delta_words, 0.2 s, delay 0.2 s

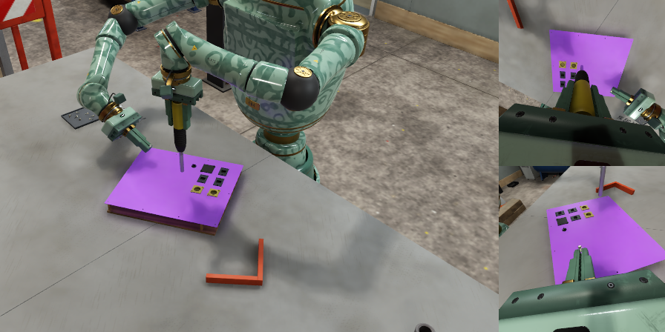R -257 887 1180, 75 51 -42, -41 -14 -90, 2. L -142 712 1053, 1 100 0, -93 1 37, 30. Base. Camera 972, 3 63 78, 100 -4 0

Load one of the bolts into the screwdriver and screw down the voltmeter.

R right 52 up 5 near 75 tipnear 2 cw 3 tipright 17 close 2 L up 1 close 10 B500500500
